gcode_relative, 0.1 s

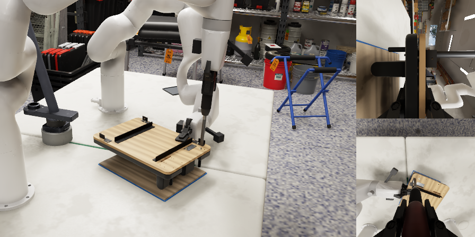R 517 -37 286, -2 -5 -100, -1 -100 5, 34. L 448 -21 83, -13 -99 -2, -1 -2 100, 24. Camera 670 -1010 610, -22 89 -40, 96 26 5

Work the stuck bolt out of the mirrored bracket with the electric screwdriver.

T1 G91 G1 X-2.0 Y-0.4 Z0.2 A-0.1 B0.0 C5.5 S1.5
T2 G91 G1 X0.0 Y-0.1 Z0.0 A0.0 B0.0 C0.0 S0.3
